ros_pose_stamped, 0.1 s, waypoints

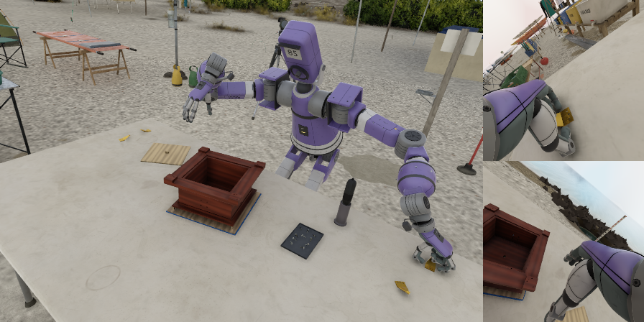R 554 -225 279, 0 0 -100, 100 0 0, 96, tips 15 -12 123, 21 106 124, 4 106 125, -13 107 122. L 431 708 -4, 0 3 -100, 2 -100 -3, 24, tips 16 -20 106, 16 -73 107, 6 -44 74, -10 -40 66. Base. Camera 1429 629 763, -71 -51 -49, -62 78 7
right_pose: {position: {x: 0.5538, y: -0.2254, z: 0.2788}, orientation: {x: 0.707, y: 0.707, z: 0.002, w: 0.000}}
right_gripper: {position: 0.0960}
right_thumb: {thumb_x: 0.0149, thumb_y: -0.0119, thumb_z: 0.1231}
right_index: {index_x: 0.0211, index_y: 0.1056, index_z: 0.1242}
right_middle: {middle_x: 0.0039, middle_y: 0.1062, middle_z: 0.1253}
right_ring: {ring_x: -0.0126, ring_y: 0.1067, ring_z: 0.1216}
left_pose: {position: {x: 0.4311, y: 0.7083, z: -0.0041}, orientation: {x: -1.000, y: -0.012, z: -0.001, w: 0.014}}
left_gripper: {position: 0.0236}
left_thumb: {thumb_x: 0.0163, thumb_y: -0.0200, thumb_z: 0.1061}
left_index: {index_x: 0.0165, index_y: -0.0734, index_z: 0.1073}
left_middle: {middle_x: 0.0062, middle_y: -0.0439, middle_z: 0.0743}
left_ring: {ring_x: -0.0102, ring_y: -0.0401, ring_z: 0.0664}
base: {forward: 0.0000, left: 0.0000, turn_left: 0.000}

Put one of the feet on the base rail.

right_pose: {position: {x: 0.5539, y: -0.2252, z: 0.2788}, orientation: {x: 0.707, y: 0.707, z: 0.002, w: 0.000}}
left_pose: {position: {x: 0.4311, y: 0.7085, z: -0.0041}, orientation: {x: -1.000, y: -0.011, z: -0.001, w: 0.015}}
left_gripper: {position: 0.0146}
left_thumb: {thumb_x: 0.0174, thumb_y: -0.0254, thumb_z: 0.1062}
left_index: {index_x: 0.0174, index_y: -0.0645, index_z: 0.1073}
left_middle: {middle_x: 0.0062, middle_y: -0.0439, middle_z: 0.0744}
